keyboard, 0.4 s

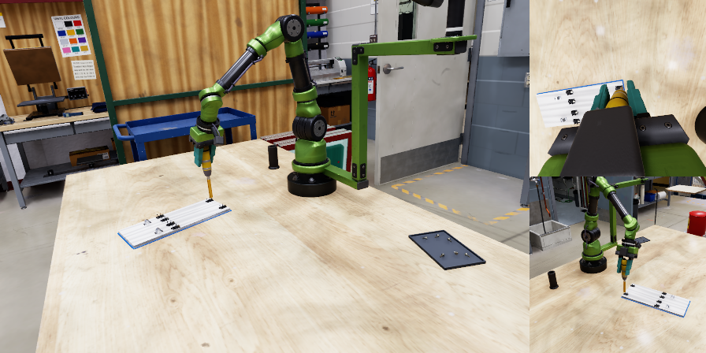R -225 325 1127, -27 91 32, 77 0 64, 33. Camera 473, -3 33 94, 100 8 0

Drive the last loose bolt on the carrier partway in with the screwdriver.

> f4 x33
